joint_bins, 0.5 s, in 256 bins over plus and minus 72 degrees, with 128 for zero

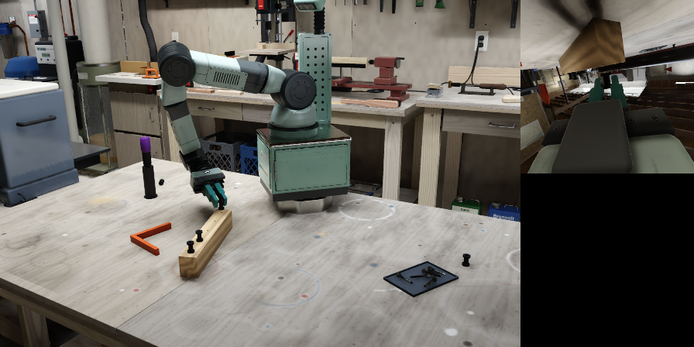R joints 80 69 -21 126 78 85 -17, 136 -292 92, 90 24 -37, -26 97 1, 17. Camera 1541 -449 627, -93 19 -31, 21 98 -3

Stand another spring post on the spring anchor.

128 130 129 127 129 128 127 0
